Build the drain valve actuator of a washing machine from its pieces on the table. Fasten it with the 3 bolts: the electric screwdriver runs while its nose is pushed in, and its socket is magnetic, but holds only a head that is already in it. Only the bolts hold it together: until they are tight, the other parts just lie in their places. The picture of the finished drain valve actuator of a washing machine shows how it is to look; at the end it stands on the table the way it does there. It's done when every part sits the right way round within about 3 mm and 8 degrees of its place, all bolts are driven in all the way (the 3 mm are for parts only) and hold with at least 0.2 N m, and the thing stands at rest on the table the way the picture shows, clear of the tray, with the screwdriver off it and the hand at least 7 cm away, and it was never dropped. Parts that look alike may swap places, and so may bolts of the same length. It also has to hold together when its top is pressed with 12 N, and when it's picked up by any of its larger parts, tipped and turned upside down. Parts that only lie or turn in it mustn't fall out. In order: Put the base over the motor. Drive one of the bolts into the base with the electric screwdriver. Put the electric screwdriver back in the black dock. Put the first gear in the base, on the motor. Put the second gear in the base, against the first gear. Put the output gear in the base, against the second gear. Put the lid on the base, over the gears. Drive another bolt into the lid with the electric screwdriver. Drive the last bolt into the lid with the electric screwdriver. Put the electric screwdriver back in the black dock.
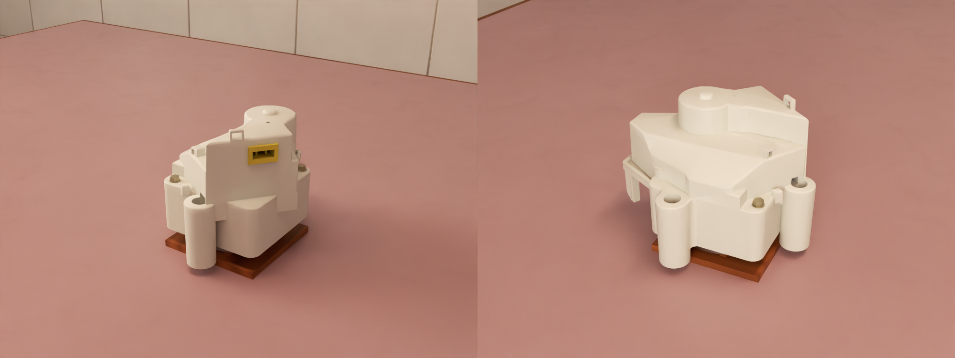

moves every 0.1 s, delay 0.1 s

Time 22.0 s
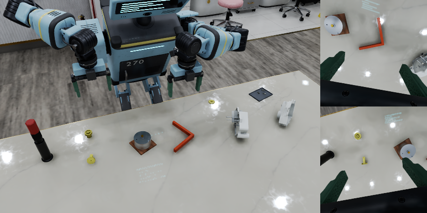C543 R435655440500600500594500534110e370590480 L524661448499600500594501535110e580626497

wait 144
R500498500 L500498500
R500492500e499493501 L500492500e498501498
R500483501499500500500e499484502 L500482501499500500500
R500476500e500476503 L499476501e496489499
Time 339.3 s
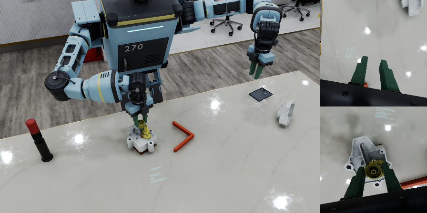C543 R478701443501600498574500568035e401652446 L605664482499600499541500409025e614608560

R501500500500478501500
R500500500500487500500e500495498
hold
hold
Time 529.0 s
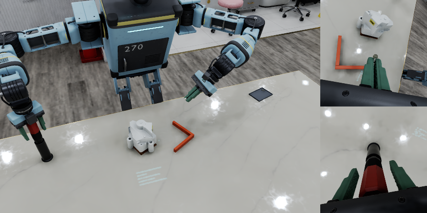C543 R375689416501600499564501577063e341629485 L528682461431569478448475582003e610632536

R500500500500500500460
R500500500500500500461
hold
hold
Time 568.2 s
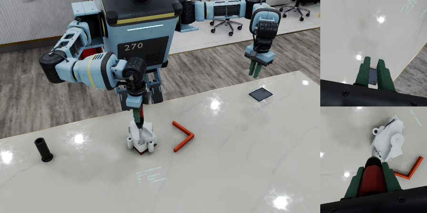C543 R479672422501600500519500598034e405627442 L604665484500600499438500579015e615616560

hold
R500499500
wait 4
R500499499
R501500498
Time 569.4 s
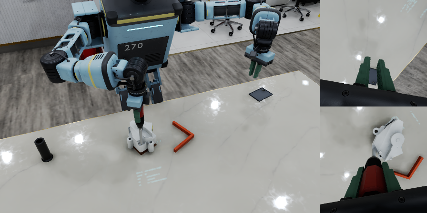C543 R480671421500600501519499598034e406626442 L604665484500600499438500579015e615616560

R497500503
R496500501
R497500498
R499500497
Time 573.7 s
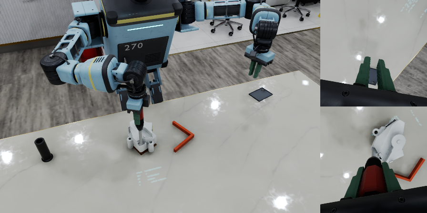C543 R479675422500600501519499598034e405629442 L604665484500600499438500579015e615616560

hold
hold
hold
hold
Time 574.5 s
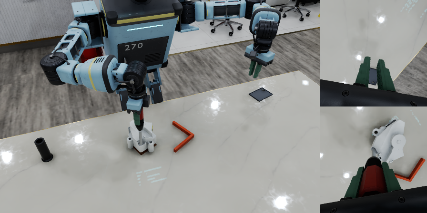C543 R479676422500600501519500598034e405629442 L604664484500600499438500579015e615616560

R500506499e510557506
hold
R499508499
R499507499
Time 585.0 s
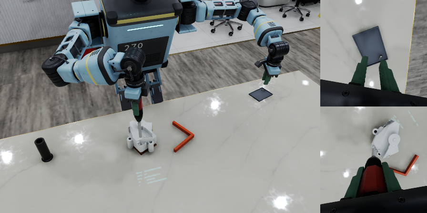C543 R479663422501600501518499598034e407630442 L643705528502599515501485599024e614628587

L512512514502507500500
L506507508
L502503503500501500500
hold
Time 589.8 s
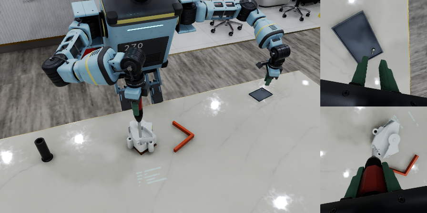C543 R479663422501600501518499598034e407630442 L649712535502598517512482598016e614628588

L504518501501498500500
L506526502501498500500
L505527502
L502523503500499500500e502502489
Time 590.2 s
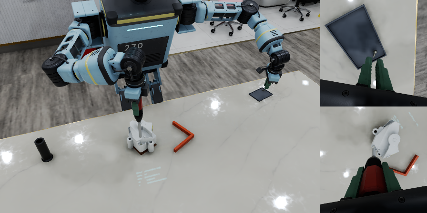C543 R479663422501600501518499598034e407630442 L651721536502598519509481598009e615630584

L500516502
L500508501
hold
hold
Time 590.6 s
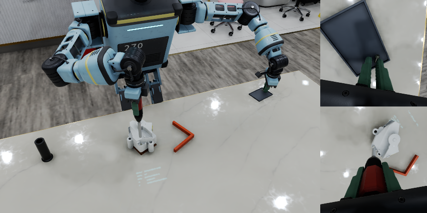C543 R478663422501600501518499598034e407630442 L651726536502598519509481598010e615631580

hold
hold
hold
hold
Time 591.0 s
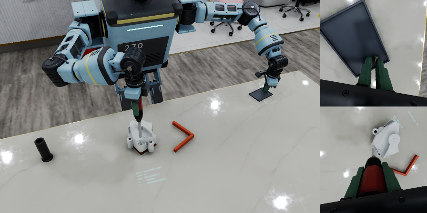C543 R478663422501600501518499598034e407630442 L651727536502598519509481598009e615631580

hold
hold
hold
hold
L501501500500500500490
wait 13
L500501500
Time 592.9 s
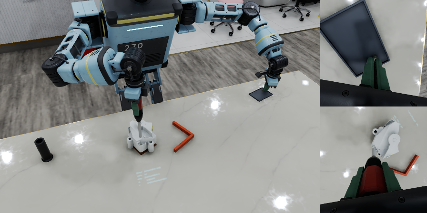C543 R479663422501600501518499598034e407630442 L651727536502598519509481598003e615631580

L499500499
L499500497
L500500496
L500499496
L499499496
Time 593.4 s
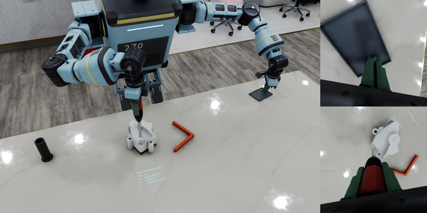C543 R479663422501600501518499598034e407630442 L651727535502598519509481598003e615631579

hold
L500500499
hold
hold
hold
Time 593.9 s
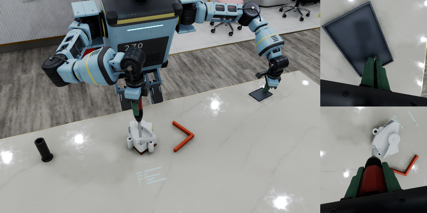C543 R479663422501600501518499598034e407630442 L651726534502598519509481598003e615631579

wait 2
L500500500500500500515
L500500499500500500507
L500499498
L500498498
L500496498
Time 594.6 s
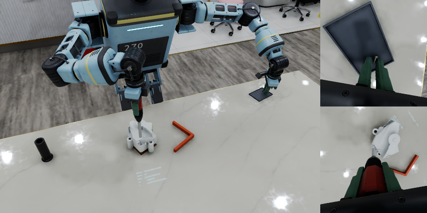C543 R479663422501600501518499598034e407630442 L651726534502598519509481598009e615631578

L500491498
L500485497
L499479496
L498476495
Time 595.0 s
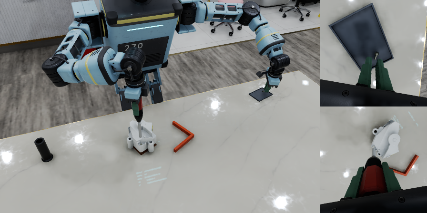C543 R479663422501600501518499598034e407630442 L651722533502598519509481598009e615630579

L499479495
L500485497
L500492499
hold
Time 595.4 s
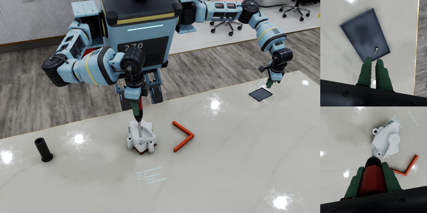C543 R479663422501600501518499598034e407630442 L651713531502598519509481598009e615629582

hold
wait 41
L500501502498500500503
L500504504493500500503
L501511507489500500496
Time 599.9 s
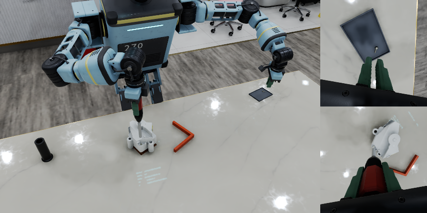C543 R479663422501600501518499598034e407630442 L650713531502598518509482598012e615629583

L502519509487500501500
L502524507489500501500
L501526504494500500500
L499521501
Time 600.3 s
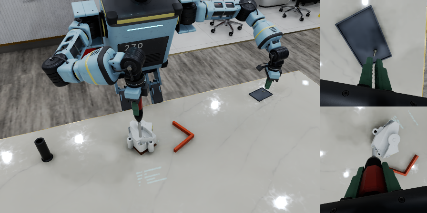C543 R479663422501600500518499598034e407630442 L651721534501600501509499600006e613629590

L499513500499500500500
L500506500
hold
hold
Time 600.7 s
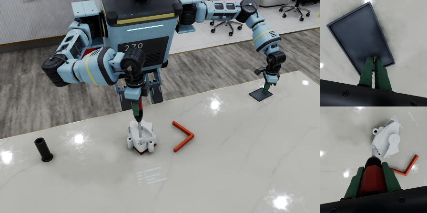C543 R479663422501600501518499598034e407630442 L651727534501600499509501600006e614630588

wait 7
L500500500500500500493
hold
hold
hold
hold
hold
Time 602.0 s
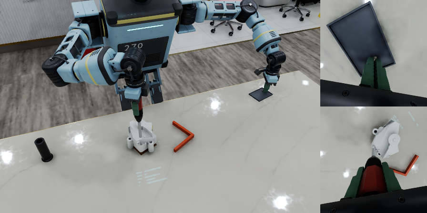C543 R479663422501600501518499598034e407630442 L651727534501600499509501600003e614630588

hold
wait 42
R502496502e500494500 L499497500
R503491504500500499500 L499494500
R507485508500500496500e497484500 L499488500
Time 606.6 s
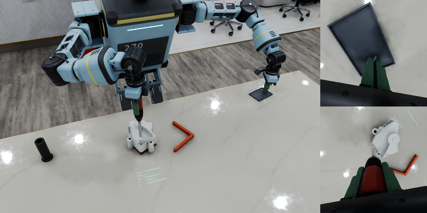C543 R479662423501600500518499598034e407630442 L651726534501600499509501600003e614630588

R510480513500500494500e494476500 L497483499
R514473519500500492500e495477501 L490479495499500501500
R517467524500500490500 L482478492499499502500
R520464527500500488500 L472480487498498503500
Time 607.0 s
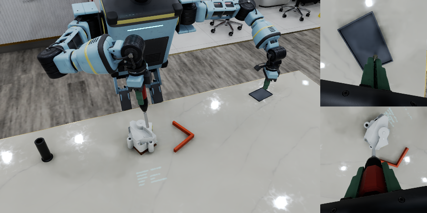C543 R484653430511599500518497598034e405622442 L648718533500600498508502600003e613629592

R522468530501500487500 L464484483498498504500
R524471533501500486500 L459485479498498505500
R525477535500500485500e502496500 L455486478497498506500
R525486534500500486500 L453487477497498506500
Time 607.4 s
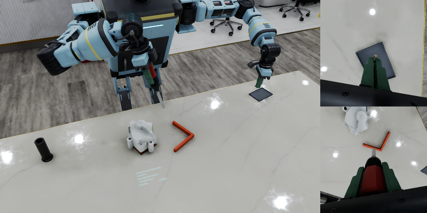C543 R494639443531595501517493598034e406618442 L631711524495600495505505600003e612628595

R523494531501500487500e506511499 L453487476497497505500
R520501523501500490500 L453487475497497506500
R515506515500500493500 L454486475496497506500
R510507509500499496500 L453486475496497507500
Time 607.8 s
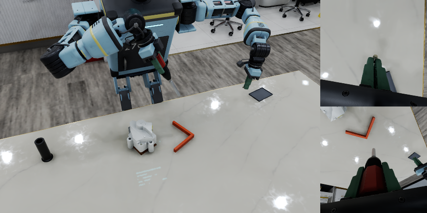C543 R503638455547588502516490598034e409621442 L611705514487599490500510599003e612627593

R506505504 L453485475497497507500
R503503501500500499500 L452485474497498507500
L452485474496497507500
L453485474496497507500e504495476
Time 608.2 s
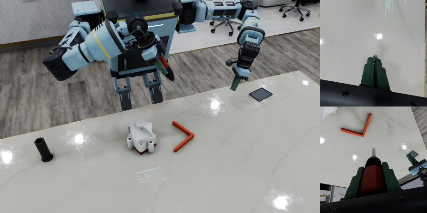C543 R506640457549587502515489598034e410624442 L590699502478596484495515599003e614627586

L454486474496497508500
L454486473496496508500
L453488474497496509500e502497469
L454486473496497509500
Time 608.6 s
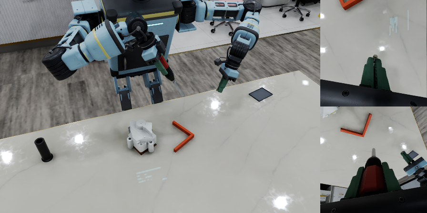C543 R506640457549587502515489598034e409623442 L569693490468592477487519597003e616626574

L454487474496496510500
L454487473495496511500e498498468
L455486471495496512500
L457486469495495514500
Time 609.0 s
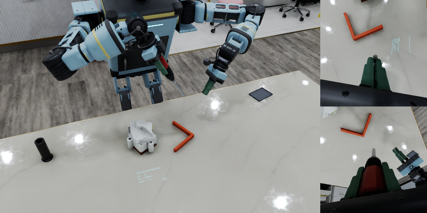C543 R506640457549587502515489598034e410623442 L549687478456584470478523595003e616625560

L460488466494494516500
L466492467495494517500e493508474
L472494470495495517500
L481496477495496514500
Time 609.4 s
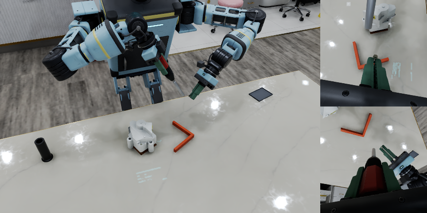C543 R506640457549587502515490598034e410624442 L533682464440569460465523591003e613627546

L490499485497497509500
L497499491498498505500
hold
hold
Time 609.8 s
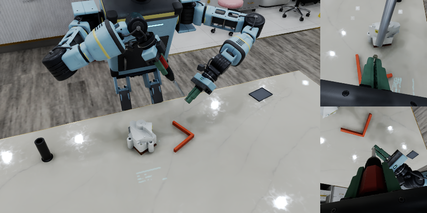C543 R506640457549587502515489598034e410623442 L529682458434560455459522589003e612631542

hold
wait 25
R502502500
R504505500
R505507500
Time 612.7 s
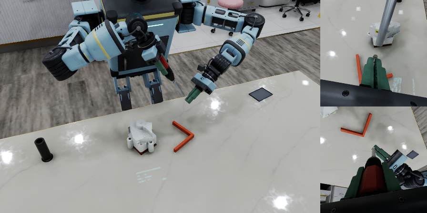C543 R506641457549587502515489598034e410624442 L529682458434560455459522589003e612631542

R505507500
R504506501
R502504501
R501502501
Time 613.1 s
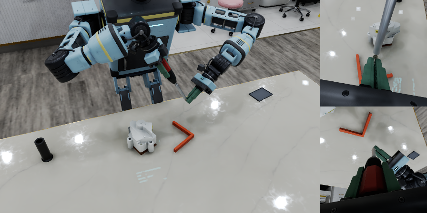C543 R508644457549587502515489598034e411625442 L529682458434560455459522589003e612631542

R501501500
R502500498
R502499497
R502498499
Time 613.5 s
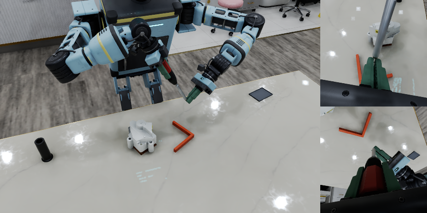C543 R509645457549587502515489598034e412626442 L529682458434560455459522589003e612631542

R502498503
R500500504
R497502503
R495502500
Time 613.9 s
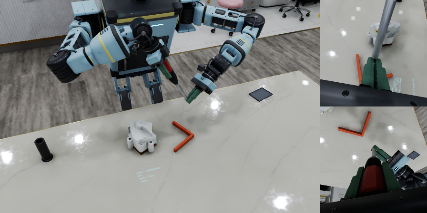C543 R510645457549587502515490598034e413626442 L529682458434560455459522589003e612631542

R496501497
R500499496
R503498497
R504497501 L500499500
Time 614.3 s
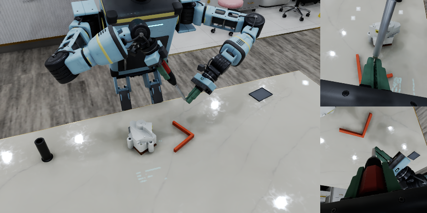C543 R508646456549587502515489598034e411627442 L529682458434560455459522589003e612631542

R503498504
R500499504
R497501503
R497501500
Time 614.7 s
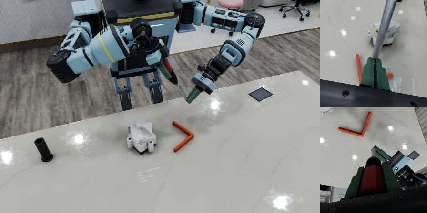C543 R509645457549587502515490598034e412626442 L529682458434560455459522589003e612631542

R498501497
R500500497
R502498499 L500500500500500501500
R503498501
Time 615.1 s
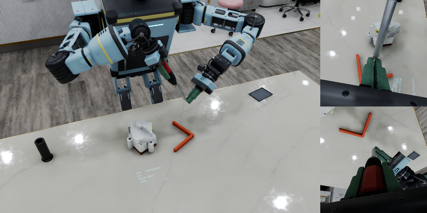C543 R508645457549587502515489598034e411627442 L529682458434560455459522589003e612631542

R502498502
hold
R499500500
hold
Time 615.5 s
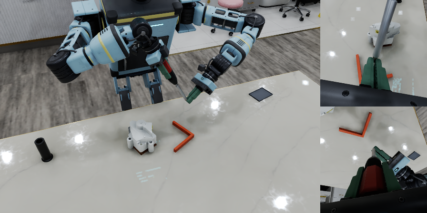C543 R509645457549587502515490598034e412626442 L529681458434560455459522589003e612632542

hold
hold
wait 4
R501500501
R502502501
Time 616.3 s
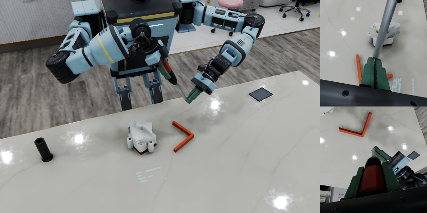C543 R509645457549587502515489598034e412626442 L529682458434560455459522589003e612632542

R502503500
R502504500 L499498500
hold
R501503501
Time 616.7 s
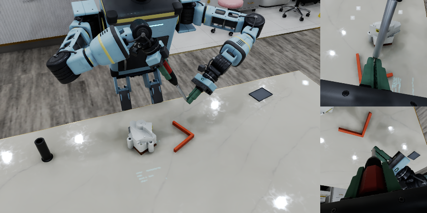C543 R509646457549587502515489598034e412627442 L530682458434560455459521589003e612632542

R501503500
hold
R501503500
hold
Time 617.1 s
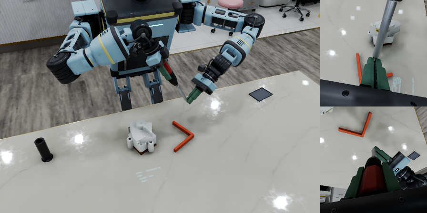C543 R509646457549587502515490598034e412627442 L530682458434561455459521589002e612632542

hold
R502502501
hold
hold
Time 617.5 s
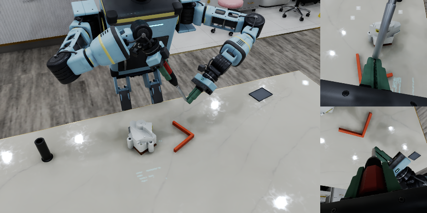C543 R510647457549587501515490598034e413627442 L529682458434560455459521589003e612632542

R501500500
R499496500
R499495500
hold
hold
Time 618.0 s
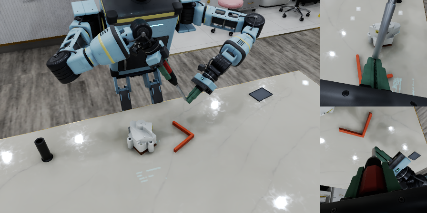C543 R509646457549587502515490598034e413627442 L529681458434560455459522589003e612632542

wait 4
R500499500
L499501500500500500515
R499499500 L499501500500500500512
hold
